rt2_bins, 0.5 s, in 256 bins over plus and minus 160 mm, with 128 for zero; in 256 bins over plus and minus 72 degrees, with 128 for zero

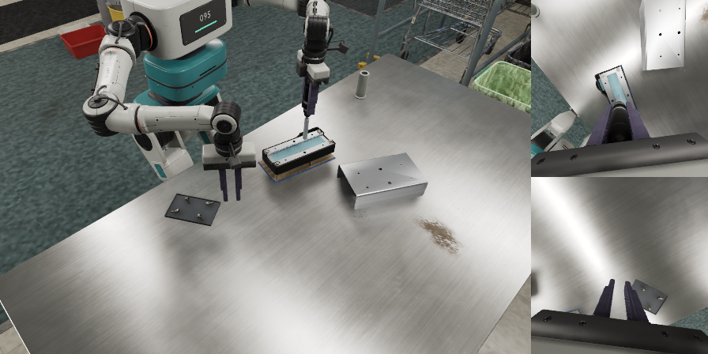R 519 -339 912, 0 0 -100, -74 -67 0, 22. L 516 42 984, -1 0 -100, 82 -58 -1, 31. Base. Camera 1042 -913 1745, -41 58 -70, 81 59 1

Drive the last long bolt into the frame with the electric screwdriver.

0 128 128 128 128 128 128 210 169 178 132 128 128 128 228 128 128 128
